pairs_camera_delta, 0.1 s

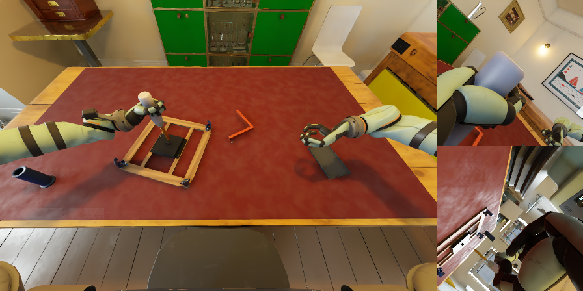R 269 -46 475, -80 -34 49, -54 78 -33, 1, tips 14 29 90, 15 50 92, 6 37 62. L -148 -94 408, 94 25 -25, -34 84 -43, 0, tips 31 -55 85, 16 -29 61, 5 -28 60. Base. Head 0 46. Camera 542, 0 -55 -84

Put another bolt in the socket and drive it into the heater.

R: position x=+0 y=+0 z=+0 rotation rx=+0.0 ry=+0.0 rz=+0.1 grip=+1 thumb thumb_x=+0 thumb_y=+0 thumb_z=+0 index index_x=+0 index_y=-1 index_z=+0 middle middle_x=+0 middle_y=+0 middle_z=+0 | L: position x=-48 y=-5 z=+8 rotation rx=-1.1 ry=-2.5 rz=-2.3 thumb thumb_x=-2 thumb_y=-5 thumb_z=-3 index index_x=+1 index_y=-8 index_z=-15 middle middle_x=+1 middle_y=-10 middle_z=-12 | base forward=+0 left=+0 turn_left=+0.0 | head pan=-0.1 tilt=+0.0
